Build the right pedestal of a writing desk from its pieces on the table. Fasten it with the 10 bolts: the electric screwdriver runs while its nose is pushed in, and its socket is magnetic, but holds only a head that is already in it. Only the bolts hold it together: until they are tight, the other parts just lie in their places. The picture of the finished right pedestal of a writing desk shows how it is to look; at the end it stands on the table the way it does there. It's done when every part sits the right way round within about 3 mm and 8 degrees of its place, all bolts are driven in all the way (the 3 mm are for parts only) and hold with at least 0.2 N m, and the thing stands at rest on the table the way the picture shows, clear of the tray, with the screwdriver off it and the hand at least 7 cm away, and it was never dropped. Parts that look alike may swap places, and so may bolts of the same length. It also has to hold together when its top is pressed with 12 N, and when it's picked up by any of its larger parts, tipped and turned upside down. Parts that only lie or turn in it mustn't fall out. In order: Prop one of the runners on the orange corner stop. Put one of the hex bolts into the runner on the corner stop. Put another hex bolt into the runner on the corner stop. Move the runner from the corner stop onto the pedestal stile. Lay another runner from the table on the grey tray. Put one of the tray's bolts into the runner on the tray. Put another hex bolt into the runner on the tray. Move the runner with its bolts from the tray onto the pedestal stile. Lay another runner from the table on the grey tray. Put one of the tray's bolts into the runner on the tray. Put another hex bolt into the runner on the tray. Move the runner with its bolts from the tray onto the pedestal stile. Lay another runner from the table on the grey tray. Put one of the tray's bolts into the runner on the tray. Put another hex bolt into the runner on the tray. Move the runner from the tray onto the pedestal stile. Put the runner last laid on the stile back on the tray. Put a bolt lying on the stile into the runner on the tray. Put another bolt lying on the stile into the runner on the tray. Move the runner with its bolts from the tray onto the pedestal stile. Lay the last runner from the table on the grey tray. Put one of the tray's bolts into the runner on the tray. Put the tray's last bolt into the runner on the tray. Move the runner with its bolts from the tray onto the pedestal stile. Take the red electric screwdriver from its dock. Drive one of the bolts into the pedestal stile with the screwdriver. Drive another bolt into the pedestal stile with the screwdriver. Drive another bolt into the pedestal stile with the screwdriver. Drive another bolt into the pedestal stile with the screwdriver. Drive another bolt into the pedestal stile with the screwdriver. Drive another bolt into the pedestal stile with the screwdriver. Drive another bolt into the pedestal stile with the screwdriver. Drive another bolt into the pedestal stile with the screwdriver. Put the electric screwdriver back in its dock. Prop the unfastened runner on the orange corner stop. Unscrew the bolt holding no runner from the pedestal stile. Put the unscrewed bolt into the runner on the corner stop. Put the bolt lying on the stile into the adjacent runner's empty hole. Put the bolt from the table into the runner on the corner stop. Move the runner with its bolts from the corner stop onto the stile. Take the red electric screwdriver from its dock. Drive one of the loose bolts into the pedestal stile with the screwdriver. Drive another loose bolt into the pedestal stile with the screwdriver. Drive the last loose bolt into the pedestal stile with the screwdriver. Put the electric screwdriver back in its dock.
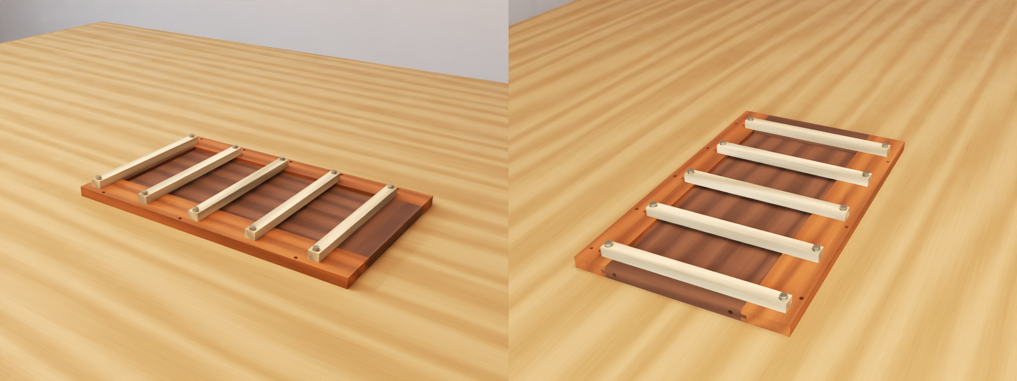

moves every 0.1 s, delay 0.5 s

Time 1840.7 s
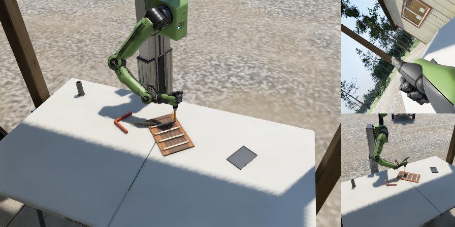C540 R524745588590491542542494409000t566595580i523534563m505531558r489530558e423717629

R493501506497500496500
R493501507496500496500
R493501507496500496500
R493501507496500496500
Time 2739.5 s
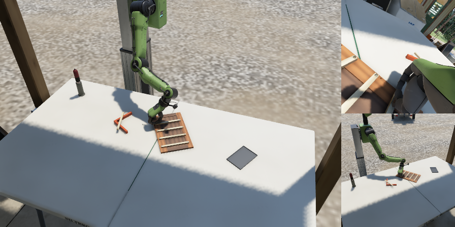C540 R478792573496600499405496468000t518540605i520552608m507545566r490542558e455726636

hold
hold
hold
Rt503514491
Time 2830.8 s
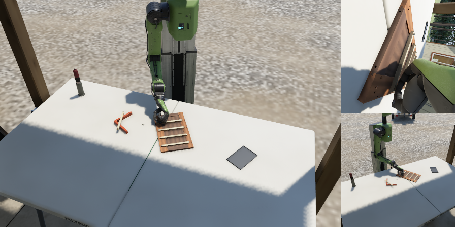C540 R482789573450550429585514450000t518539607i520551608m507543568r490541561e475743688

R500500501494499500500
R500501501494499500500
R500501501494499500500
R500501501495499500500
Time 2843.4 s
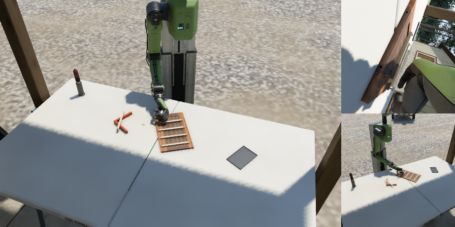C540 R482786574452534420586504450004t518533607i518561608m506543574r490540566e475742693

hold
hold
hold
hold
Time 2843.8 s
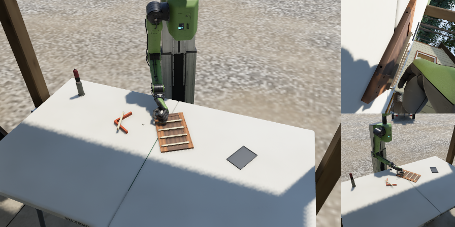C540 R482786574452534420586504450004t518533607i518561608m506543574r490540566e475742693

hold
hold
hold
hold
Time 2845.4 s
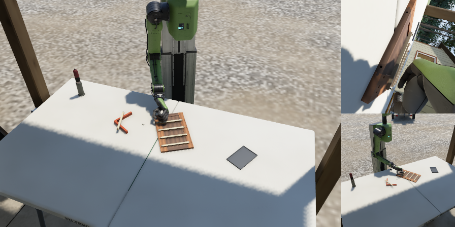C540 R482786574452534420586504450004t518533607i518561608m506543574r490540566e475742693

hold
hold
hold
hold
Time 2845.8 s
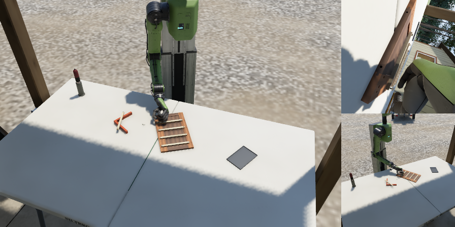C540 R482786574452534420586504450004t518533607i518561608m506543574r490540566e475742693

hold
hold
hold
hold
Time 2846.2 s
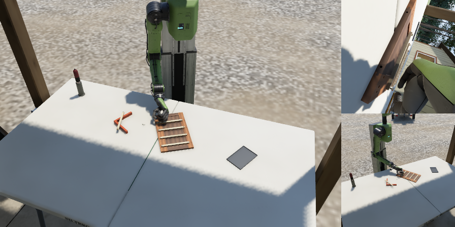C540 R482786574452534420586504450004t518533607i518561608m506543574r490540566e475742693

hold
hold
hold
hold
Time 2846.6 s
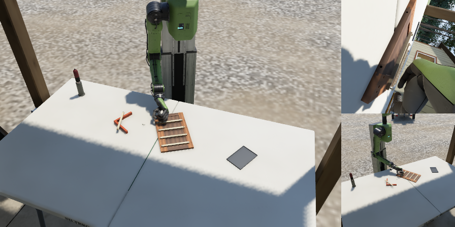C540 R482786574452534420586504450004t518533607i518561608m506543574r490540566e475742693

hold
hold
hold
hold
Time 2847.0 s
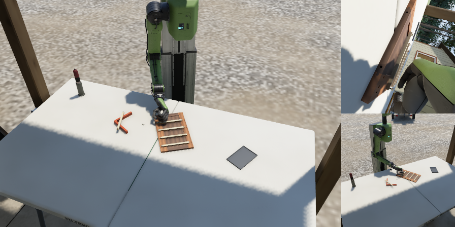C540 R482786574452534420586504450004t518533607i518561608m506543574r490540566e475742693

hold
hold
hold
hold
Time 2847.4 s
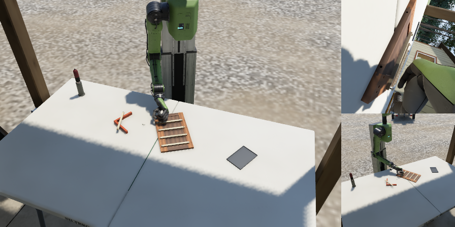C540 R482786574452534420586504450004t518533607i518561608m506543574r490540566e475742693

hold
hold
hold
hold
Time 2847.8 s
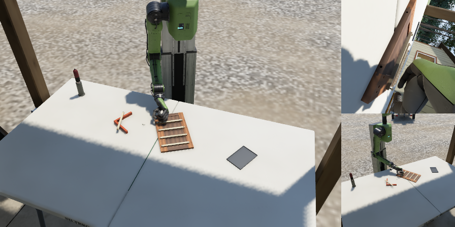C540 R482786574452534420586504450004t518533607i518561608m506543574r490540566e475742693

hold
hold
hold
hold
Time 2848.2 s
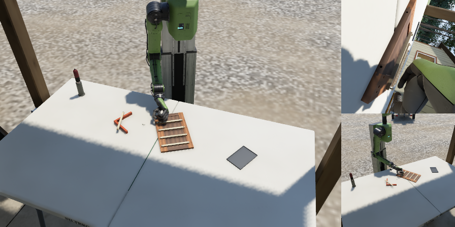C540 R482786574452534420586504450004t518533607i518561608m506543574r490540566e475742693

hold
hold
hold
hold
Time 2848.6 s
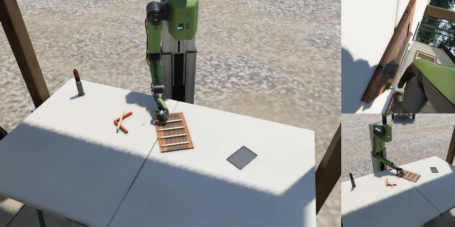C540 R482786574452534420586504450004t518533607i518561608m506543574r490540566e475742693

hold
hold
hold
hold
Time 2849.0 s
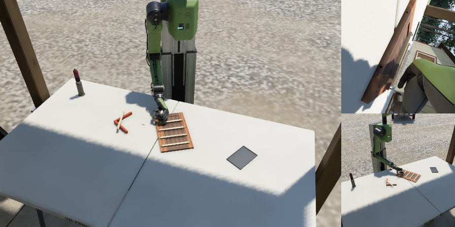C540 R482786574452534420586504450004t518533607i518561608m506543574r490540566e475742693

hold
hold
hold
hold
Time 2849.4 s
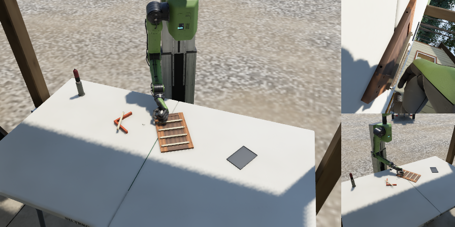C540 R482786574452534420586504450004t518533607i518561608m506543574r490540566e475742693

hold
hold
hold
hold
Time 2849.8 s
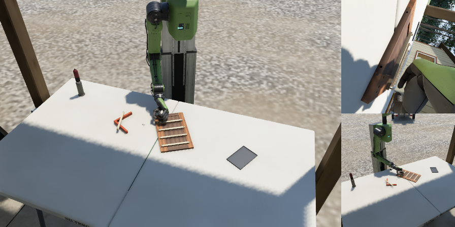C540 R482786574452534420586504450004t518533607i518561608m506543574r490540566e475742693

hold
hold
hold
hold
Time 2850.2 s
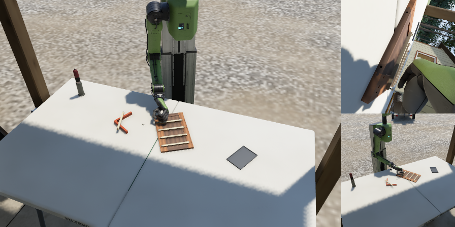C540 R482786574452534420586504450004t518533607i518561608m506543574r490540566e475742693

hold
hold
hold
hold
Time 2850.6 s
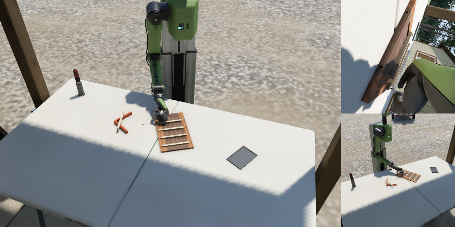C540 R482786574452534420586504450004t518533607i518561608m506543574r490540566e475742693

hold
hold
hold
hold
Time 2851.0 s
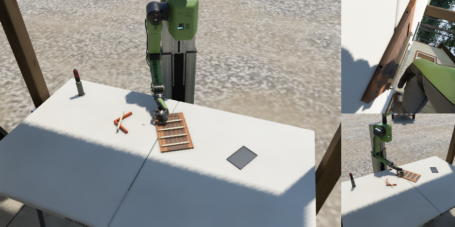C540 R482786574452534420586504450004t518533607i518561608m506543574r490540566e475742693

hold
hold
hold
hold
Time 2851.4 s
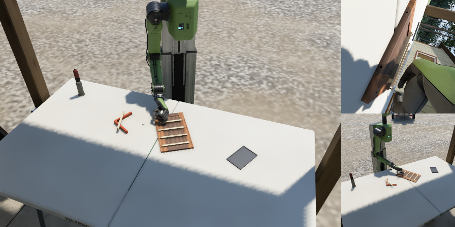C540 R482786574452534420586504450004t518533607i518561608m506543574r490540566e475742693

hold
hold
hold
hold
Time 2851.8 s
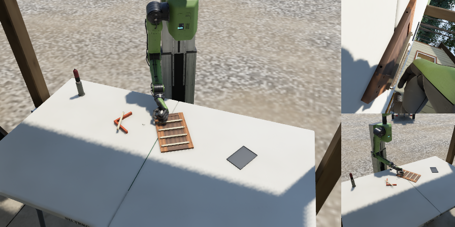C540 R482786574452534420586504450004t518533607i518561608m506543574r490540566e475742693

hold
hold
hold
hold
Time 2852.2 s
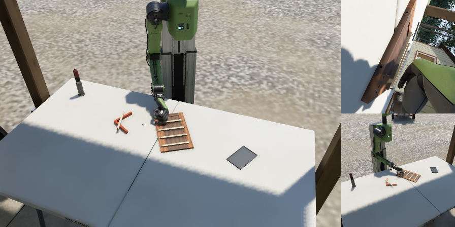C540 R482786574452534420586504450004t518533607i518561608m506543574r490540566e475742693

hold
hold
hold
R500500500500500499500
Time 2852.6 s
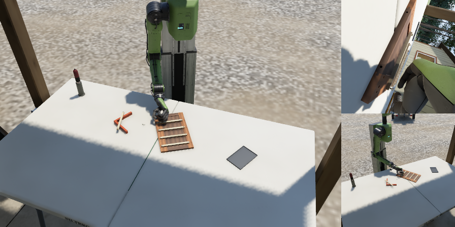C540 R482786574452534420586504450004t518533607i518561608m506543574r490540566e475742693

R500498500500501497500
R500497500500502494500t500501500
R499497500499503490500
R499497500499504487500
R499496500499504486500
R499495500499504485500i500499499
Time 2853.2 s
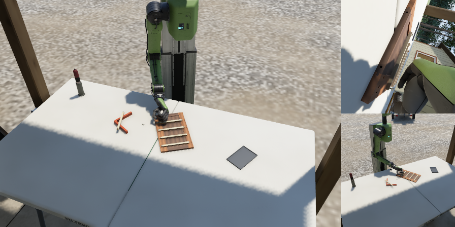C540 R482786574452535420586503449004t518533607i518561608m506543574r490540566e474742693

R498494500499504483500i500499500
R496492500499503486500
R491491500499500497500
R488492500498497508500
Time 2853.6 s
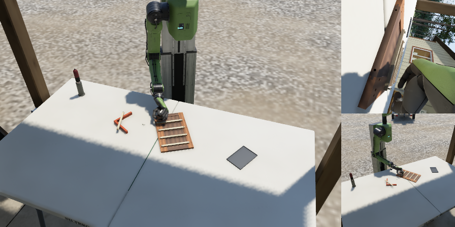C540 R482785574454542422583489445003t518534607i518561608m506543574r490540566e473742693

R489494500499496514500
R491496500500496515500
R488497500501498509500
R483498500503500501500i500499499
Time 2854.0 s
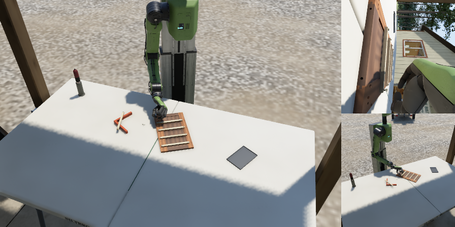C540 R480782574460550423576472442003t518534607i518560608m506543573r490540566e469742694

R477498499504502492500t500502498i501497498r500500499
R473498499505504486500t500505497i501494497m500500497r500500497
R472499499507506485500t500506497
R474500498507507486500t499499501i499502501m500501502r500500502
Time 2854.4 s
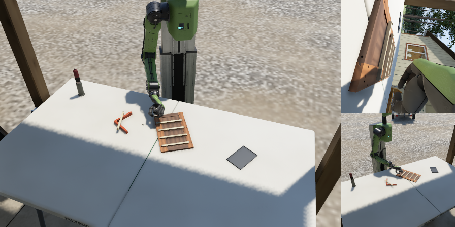C540 R475779574455541420583486446003t518534607i518560608m506543573r490540566e464741695

R478500497505507487500i499504502m500500502r500500503
R482500498504506488500m500500502
R487500498503505492500t500498501m500500501
R491500498503504495500
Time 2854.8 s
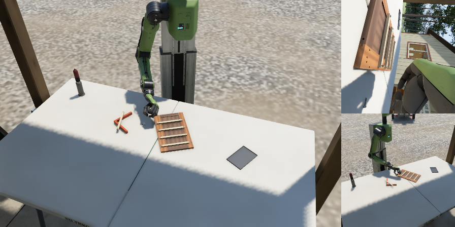C540 R465779574459552425578479442000t518537605i519556606m506543572r490540564e450737693

hold
hold
hold
hold
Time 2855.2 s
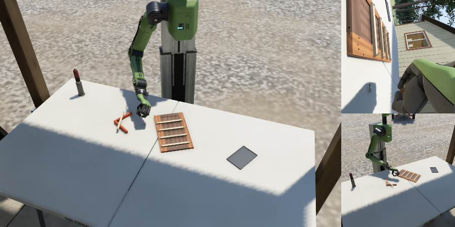C540 R455779574463565434568470433001t517535606i518559607m506543573r490540566e441734691

hold
B501500500
R500500500 B509500502
R501500499 B524500504
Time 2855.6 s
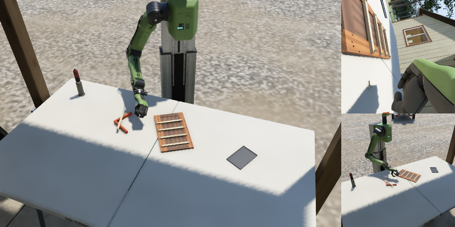C540 R454779574464568436565469431002t517535606i518559608m506543574r490540566e441733690

R503501497500500500500 B539500507
R505502494500500500500 B548500509
R505501495 B550500509
R503500500 B546500508
B535500507
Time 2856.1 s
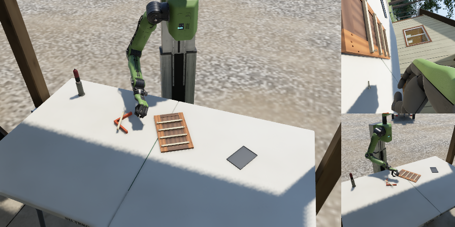C540 R455779572464567436565469431002t517535606i518559608m506543574r490540566e441734685

R498499503 B518500504
R496499503
R495498505
R496499504500500500500
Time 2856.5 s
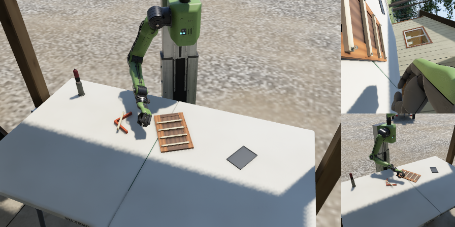C540 R461779551465567435567469432002t517535606i518559608m506543574r490540566e445734668

hold
hold
hold
hold
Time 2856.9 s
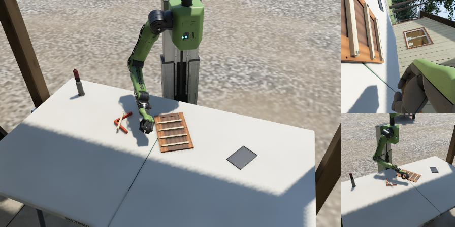C540 R464780540466568435568469433002t517535606i518559608m506543574r490540566e446734657

hold
hold
hold
hold
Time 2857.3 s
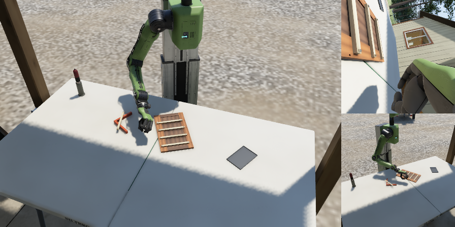C540 R463779541466568435568469433002t517535606i518559608m506543574r490540566e445733658

hold
R500500502501501499500
R499500505502502496500
R498499509503503493500
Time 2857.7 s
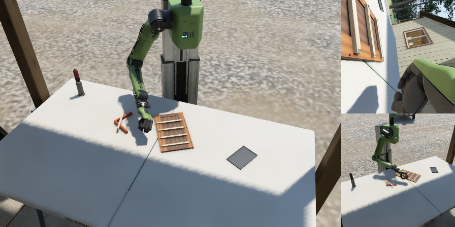C540 R462779542466568435568469433002t517535606i518559608m506543574r490540566e445733658

R497499513505504490500
R496500516506506488500
R496500517507507487500
R495501518508508487500
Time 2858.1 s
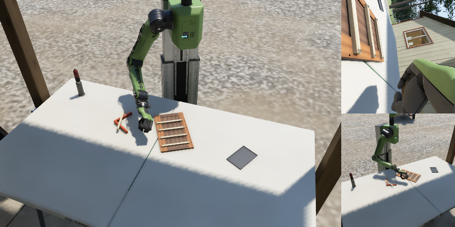C540 R462779542466569436567469432002t517535606i518559608m506543574r490540566e444733658

R495500518508509487500
R495499518508509487500
R495499518508509488500
R495500518508510488500
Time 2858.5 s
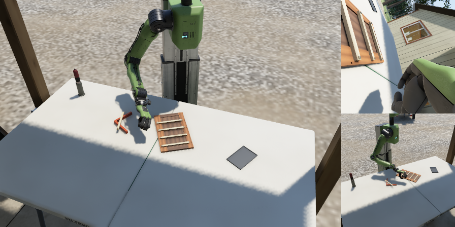C540 R461780549474578444556465425002t517535606i518559608m506543574r490540566e438729662

R495501518508511488500
R495502517508511489500
R495503516508512489500
R496504515507513490500
